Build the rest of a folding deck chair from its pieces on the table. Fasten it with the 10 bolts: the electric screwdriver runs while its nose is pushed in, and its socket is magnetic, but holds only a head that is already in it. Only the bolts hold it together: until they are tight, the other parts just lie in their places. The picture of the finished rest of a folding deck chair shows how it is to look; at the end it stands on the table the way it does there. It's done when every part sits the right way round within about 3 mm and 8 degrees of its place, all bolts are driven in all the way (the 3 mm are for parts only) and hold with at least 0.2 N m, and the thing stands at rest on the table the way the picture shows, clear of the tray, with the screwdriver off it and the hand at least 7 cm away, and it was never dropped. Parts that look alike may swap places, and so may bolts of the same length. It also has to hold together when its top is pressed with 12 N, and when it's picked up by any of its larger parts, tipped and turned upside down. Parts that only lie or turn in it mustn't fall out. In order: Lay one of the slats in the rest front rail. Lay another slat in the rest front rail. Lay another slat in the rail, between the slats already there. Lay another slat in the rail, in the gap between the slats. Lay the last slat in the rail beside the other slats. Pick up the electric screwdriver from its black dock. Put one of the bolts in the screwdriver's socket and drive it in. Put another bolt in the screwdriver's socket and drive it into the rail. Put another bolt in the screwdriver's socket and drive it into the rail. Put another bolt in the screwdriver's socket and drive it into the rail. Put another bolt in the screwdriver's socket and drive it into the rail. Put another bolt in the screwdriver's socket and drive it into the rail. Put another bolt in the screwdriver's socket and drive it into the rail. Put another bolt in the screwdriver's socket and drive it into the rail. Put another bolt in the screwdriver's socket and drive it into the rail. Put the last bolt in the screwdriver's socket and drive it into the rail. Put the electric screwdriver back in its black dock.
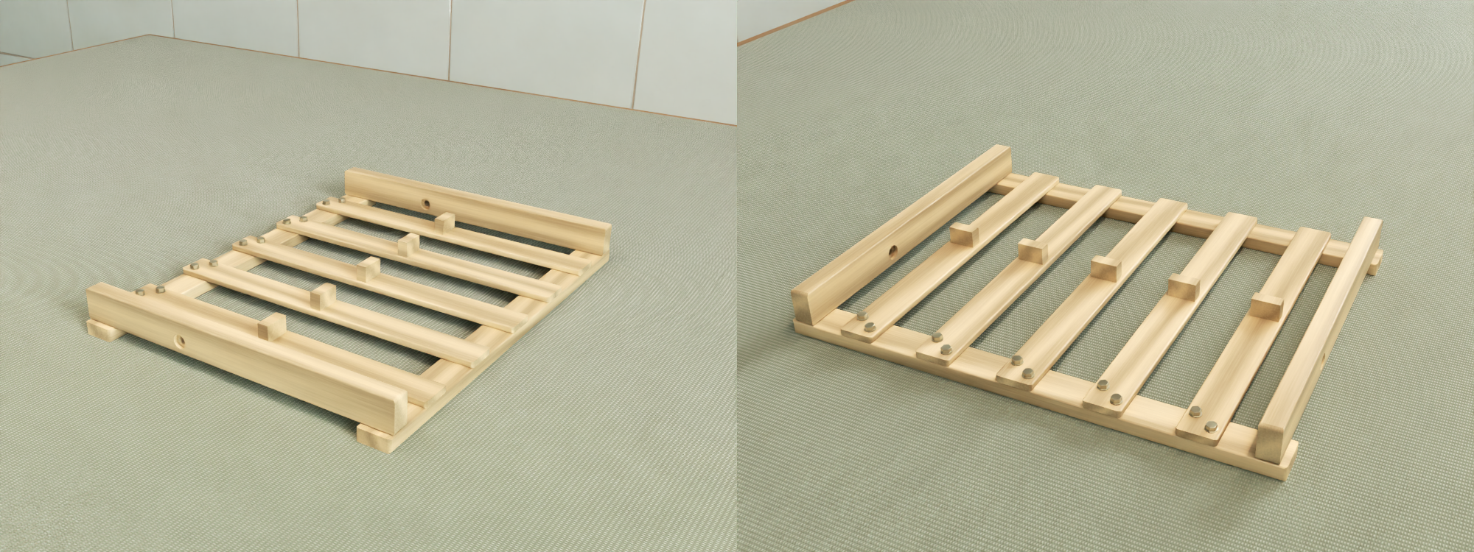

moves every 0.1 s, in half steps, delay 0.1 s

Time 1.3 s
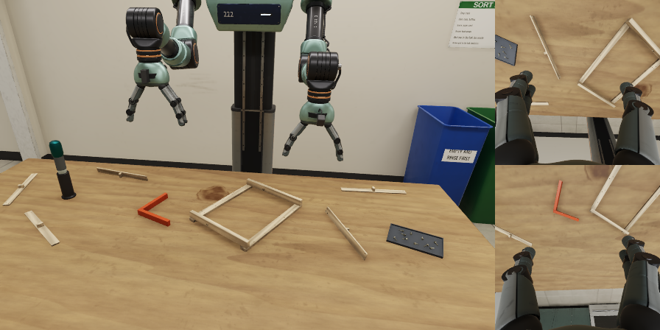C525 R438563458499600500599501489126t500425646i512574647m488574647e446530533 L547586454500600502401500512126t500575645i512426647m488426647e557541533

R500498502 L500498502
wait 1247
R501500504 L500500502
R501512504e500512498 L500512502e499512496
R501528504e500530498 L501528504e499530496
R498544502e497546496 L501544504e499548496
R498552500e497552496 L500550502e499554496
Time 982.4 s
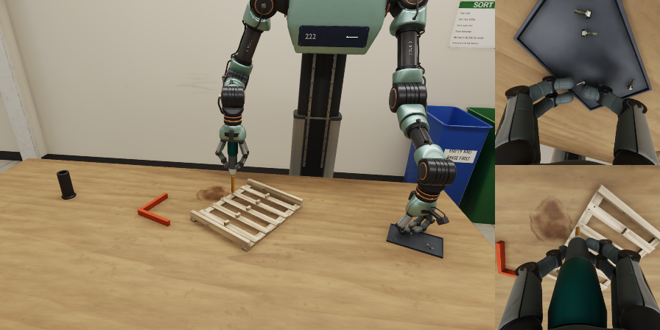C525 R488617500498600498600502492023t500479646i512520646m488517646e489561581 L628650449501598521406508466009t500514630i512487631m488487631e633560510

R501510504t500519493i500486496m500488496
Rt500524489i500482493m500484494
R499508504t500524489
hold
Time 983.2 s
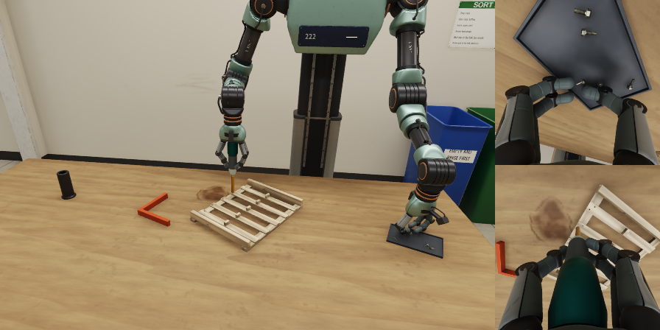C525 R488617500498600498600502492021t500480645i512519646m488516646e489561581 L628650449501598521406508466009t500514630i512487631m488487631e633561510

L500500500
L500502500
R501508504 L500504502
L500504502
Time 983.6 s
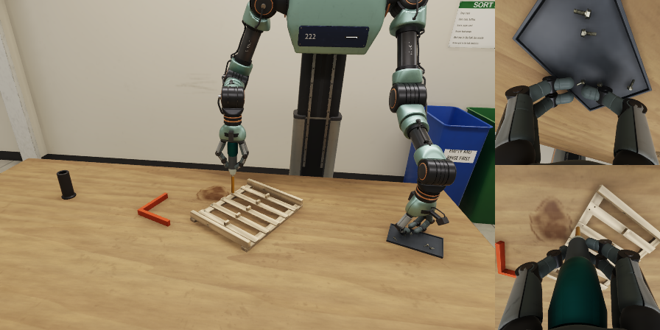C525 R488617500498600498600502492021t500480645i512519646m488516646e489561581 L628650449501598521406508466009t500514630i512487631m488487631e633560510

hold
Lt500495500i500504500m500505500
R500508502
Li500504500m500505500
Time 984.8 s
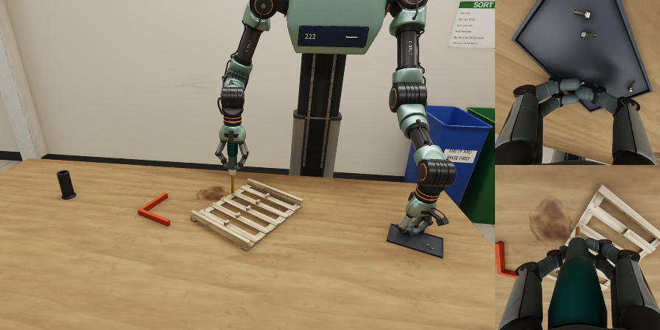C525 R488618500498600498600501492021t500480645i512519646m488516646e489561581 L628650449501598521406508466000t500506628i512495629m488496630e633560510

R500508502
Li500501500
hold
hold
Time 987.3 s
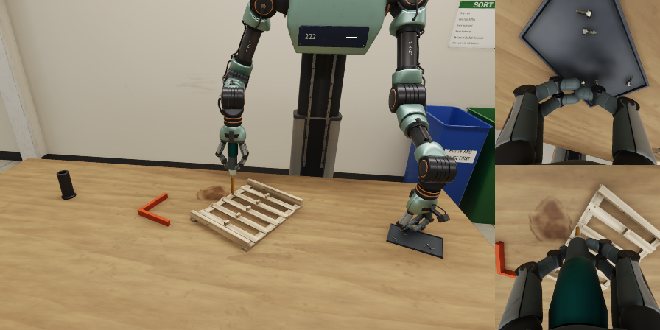C525 R488618500498600498600502492021t500480645i512519646m488516646e489561581 L628648449501598521406508466000t500505628i512495630m488496630e633561512

L473470494498516514500
L454472491496528525500
L437476488494538535500
L427482486493544542500
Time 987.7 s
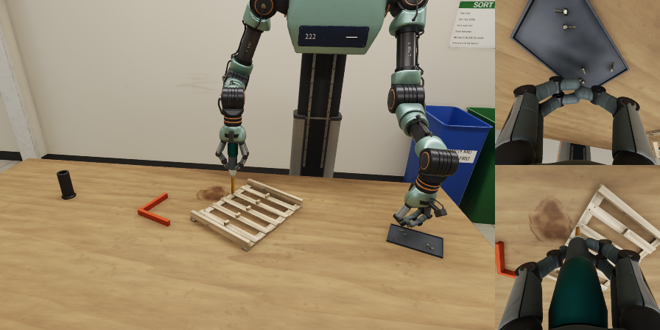C525 R488618500498600498600502492021t500480645i512519646m488516646e489561581 L622642448493598520403498477000t500505628i512495630m488496630e633562513

L422486482489546542500
L420486483485546543500
L419486485481544544500
L419484485477544544500
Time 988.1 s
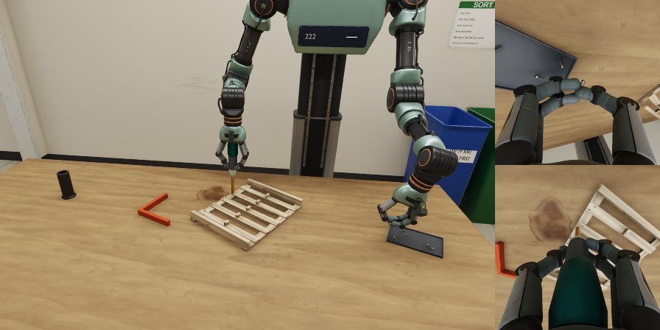C525 R488618500498600498600502492021t500480645i512519646m488516646e489561581 L608639445474595519404473505000t500505628i512495630m488496630e631561511

L421486486474542543500
L420486485470542541500
L420486485468538542500
L425488486468534540500
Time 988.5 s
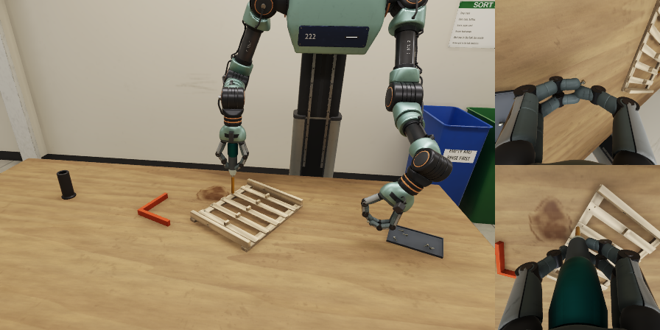C525 R488618500498600498600502492021t500480645i512519646m488516646e489561581 L589636440449585515426448544000t500505628i512495630m488496630e628559508

L433488487469532535500
L450490490476524524500
L468492493484514515500
L484496499491506508500
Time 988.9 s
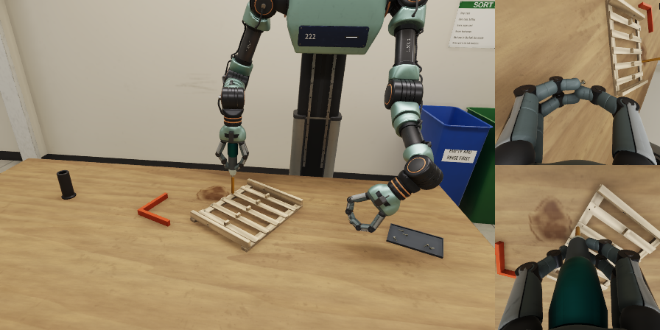C525 R488618500498600498600501492021t500480645i512519646m488516646e489561581 L575633437433574512452445568000t500505628i512495629m488496630e625556503

hold
hold
hold
hold
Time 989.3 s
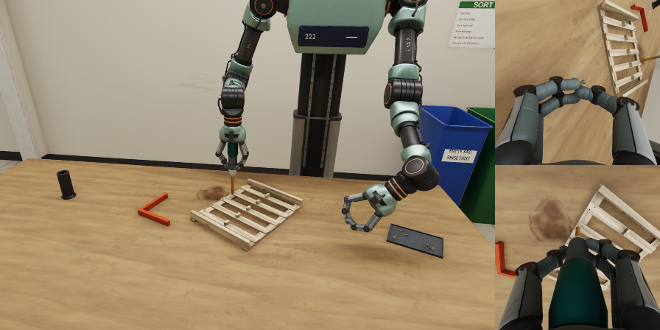C525 R488618500498600498600501492021t500480645i512519646m488516646e489561581 L572633437431572511455446572000t500505628i512495629m488496630e625556503

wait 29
R501510504t500516494i500486495m500489496
Rt500505499i500496499m500497499
Rt500499500i500501500m500501500
Rt500498500i500502500m500502500
Rt500497500i500503500m500503500
Ri500503500m500503500
Rt500498500m500503500
Ri500501500m500504500
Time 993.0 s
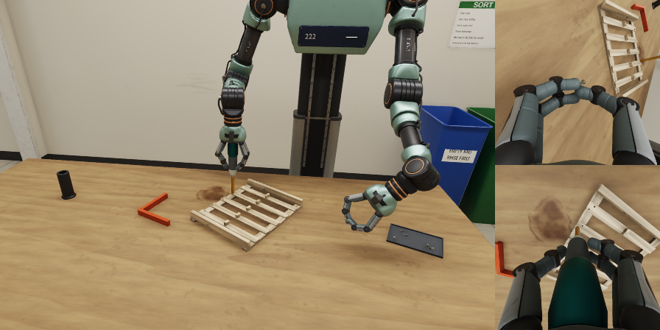C525 R488618500499600498600501492029t500476646i512523646m488519646e489561581 L573633437431572511455446572000t500505628i512495629m488496630e625556503

Rm500504500
R499510506504500499500m500503501
R499510506506500499500
hold
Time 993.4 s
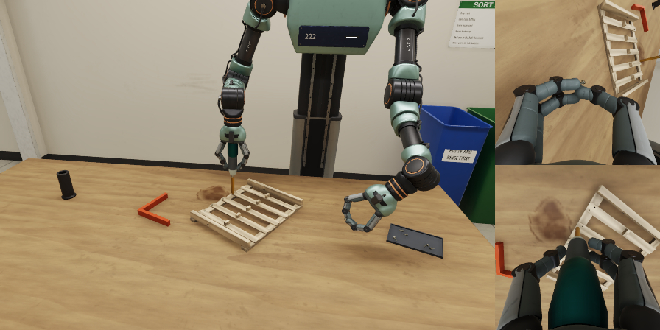C525 R488618501499600499600501492032t500475646i512524646m488523646e489561581 L573633437431572510455446572000t500505628i512495629m488496630e625556503

Rt500505500i500496500m500495500
hold
Rt500505500m500495500
Rt500500499i500496501m500495500
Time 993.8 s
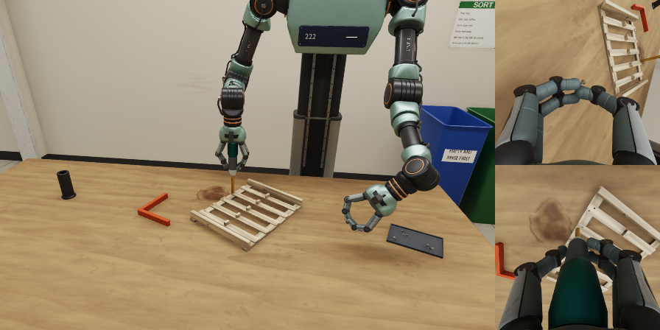C525 R488618501499600500600501492027t500477646i512521646m488521647e489561580 L573633437431572511455446572000t500505628i512495629m488496630e625556503

Ri500501500m500495500
Rt500507498i500497499m500496499
Rt500517495i500491496m500491496
Rt500524490i500484494m500485493
Rt500525490i500483494m500483493
hold
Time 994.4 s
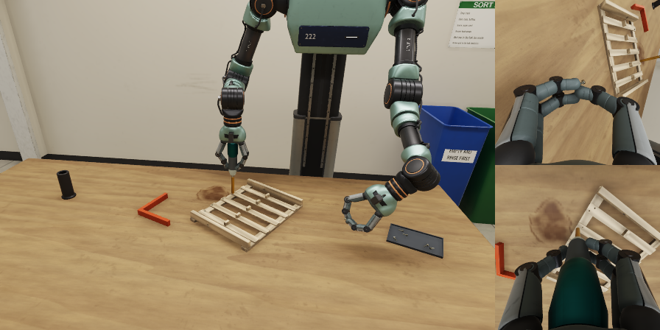C525 R488618501499600500600501492022t500480645i512519646m488517646e489561580 L572633437431572511455446572000t500505628i512495629m488496630e625556503

hold
Ri500483494
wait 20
Rt500523490
hold
hold
hold
hold
R501506506
R499498506501500496500
R493494505501500492500
R479496507499500480500
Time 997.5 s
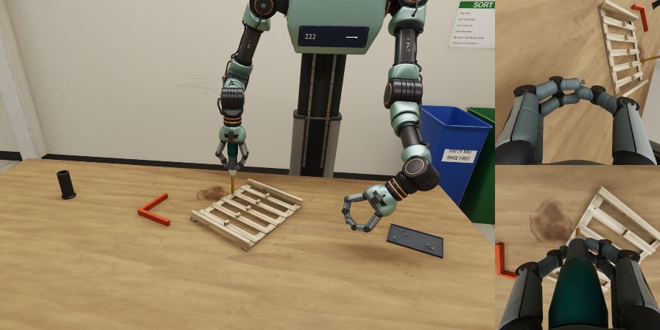C525 R488618501499600500600501492021t500480645i512519646m488517646e489561581 L572633437431572511455446572000t500505628i512495629m488496630e625556503

R467500509497500470500
R461502510498500464500
R459506509498500462500
R459508509498500460500
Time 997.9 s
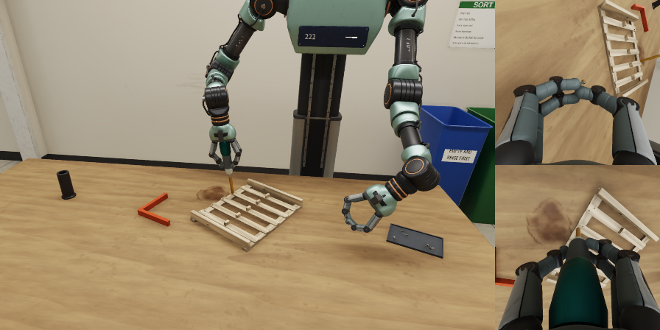C525 R482618501516599498598484493021t500480645i512519646m488517646e470551582 L572633437431572511455446572000t500505628i512495629m488496630e625556503

R463510508498500462500m500483493
R467510507499500466500
R473508506499500470500
R481504507500500478500
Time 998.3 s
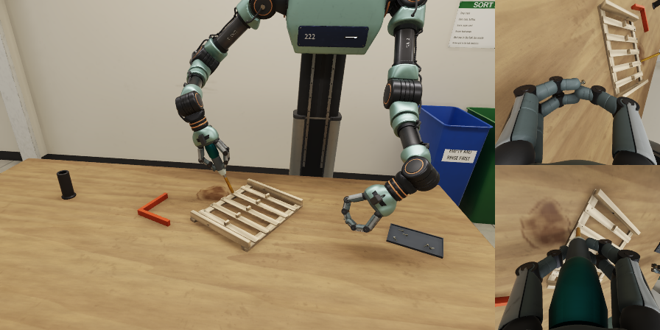C525 R475620502541591496591459494021t500480645i512519646m488517646e458541580 L572633437431572511455447572000t500505628i512495629m488496630e625556503

R489498506500500486500i500483493
R495488505499500492500
R500482502
R502482500
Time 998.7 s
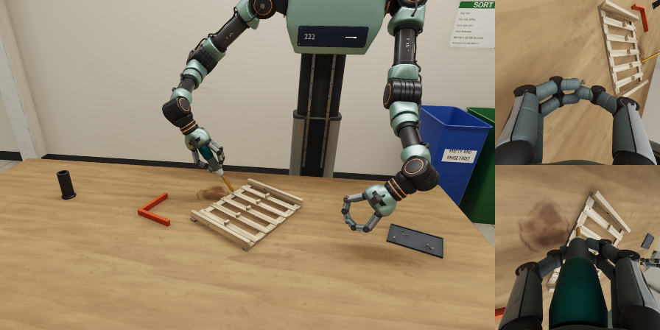C525 R472620503552586495585448494021t500480645i512519646m488517646e457540578 L572633437431572511455447572000t500505628i512495629m488496630e625556503

R507482495
R520476485500500498500
R534472472
R552470457499500496500
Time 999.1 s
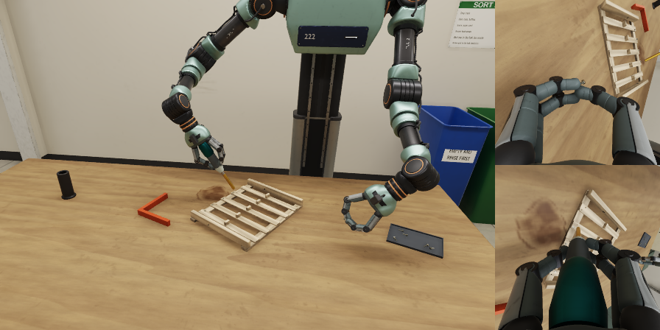C525 R473617501552585495585447494021t500480645i512519646m488517646e456539578 L572633437431572511455447572000t500505628i512495629m488496630e625556503

R564468445497500494500
R573470438497500494500
R578472433497502494500
R578476431497502494500 L502498502500500502500
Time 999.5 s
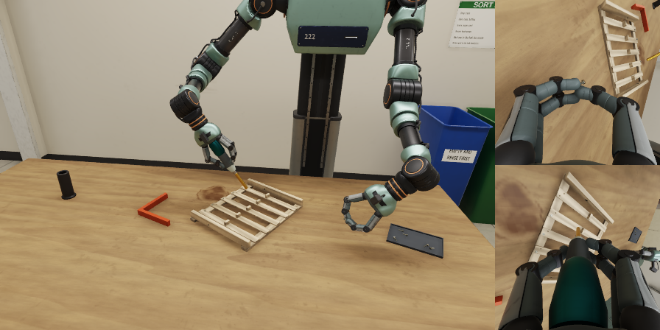C525 R485611490555583494583444494021t500480645i512519646m488517646e463548572 L572633437431572511455447572000t500505628i512495629m488496630e625556503

R578476431497502492500
R580476430497500492500
R581476434497500494500
R581476434497502494500
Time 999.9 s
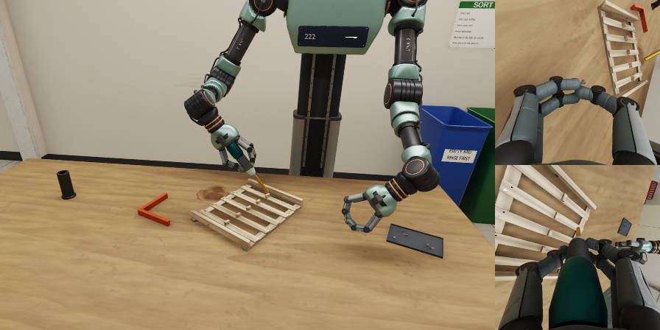C525 R501607476559580492580440495021t500480645i512519646m488517646e477559560 L572633437431571511455446571000t500505628i512495629m488496630e625556503

R579474435497502494500
R578474433497500494500
R578474433497500492500
R578474433497502492500
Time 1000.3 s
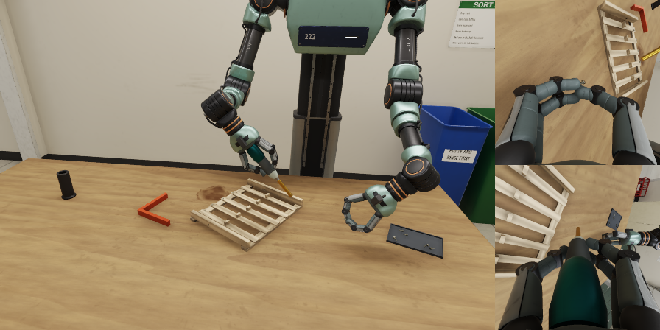C525 R518602461563577490577437495021t500480645i512519646m488517646e493564546 L572633437431571511455446571000t500505628i512495629m488496630e625556503

R577474437495502495500
R568478444495502495500
R555482455
R539486467
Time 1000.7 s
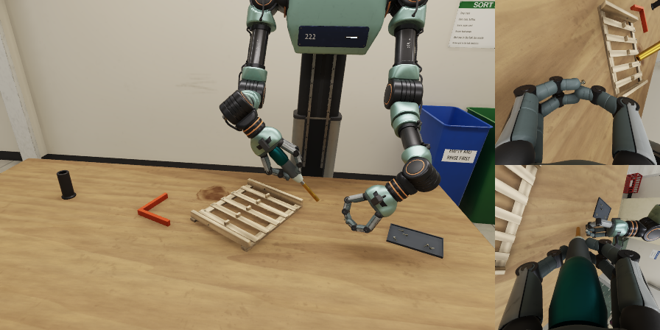C525 R533598448566574488574433496021t500480645i512519646m488517646e506563534 L572633437431571511455446571000t500505628i512495629m488496630e625556503

R525490480500500498500
R511494492
hold
hold
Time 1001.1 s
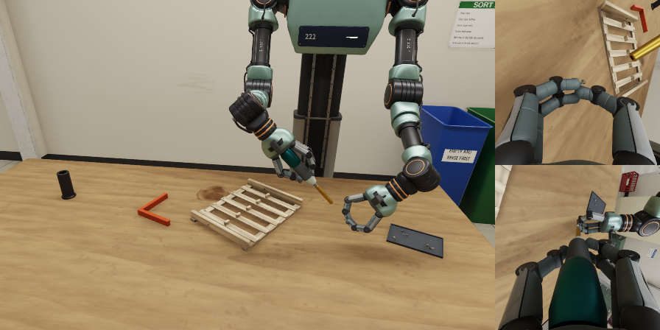C525 R539597442567573488573432496021t500480645i512519646m488517646e511562529 L572633437431571511455446571000t500505628i512495629m488496630e625556503

Ri500482493
hold
hold
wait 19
R508504499496498501500
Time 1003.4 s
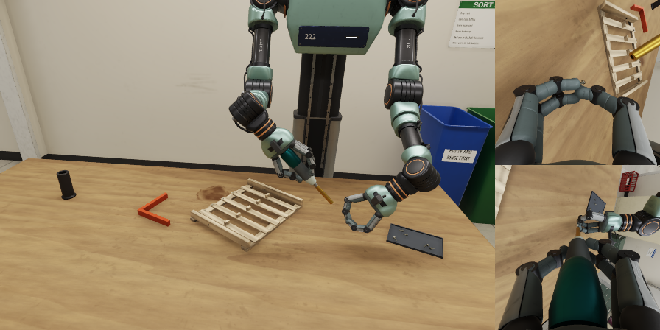C525 R539597442568573488573432496021t500480645i512519646m488517646e511562529 L572633437431571511455446571000t500505628i512495629m488496630e625556503

R517514493494494503500 L499496504
R529526489490490504500 L497494505
R535532488488488504500 L495492505
R529526491490492504500 L494492503
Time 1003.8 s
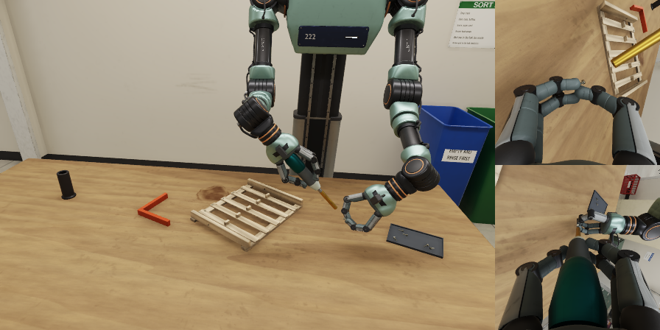C525 R543601440567573488574433503021t500480645i512519646m488517646e513561527 L572633437431571511455446571000t500505628i512495629m488496630e625556503

R517514495 L495492505
R508504499 L497492505
L497494505
hold
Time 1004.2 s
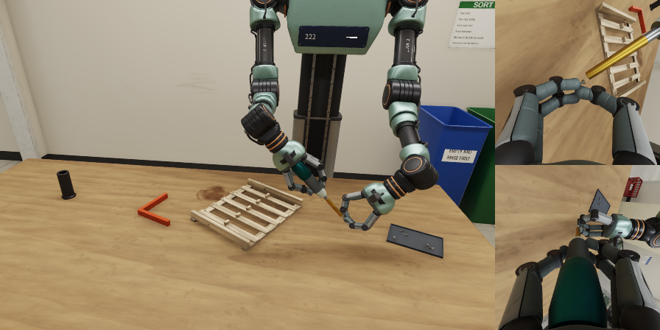C525 R546605439567574487575434507021t500480645i512519646m488517646e516561526 L571632437431571511455446571000t500505628i512495629m488496630e624557504

Rt500522490
hold
hold
R498496502500498500500
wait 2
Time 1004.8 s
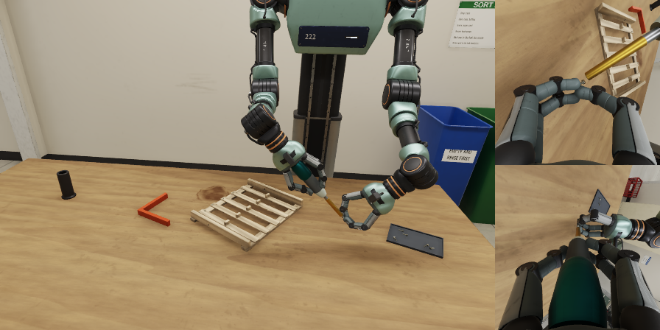C525 R546605439567573488574434507021t500480645i512519646m488517646e516561526 L571632437431571511455446571000t500505628i512495629m488496630e624557504

R501496504
hold
hold
L500496502
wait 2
L501496504
hold
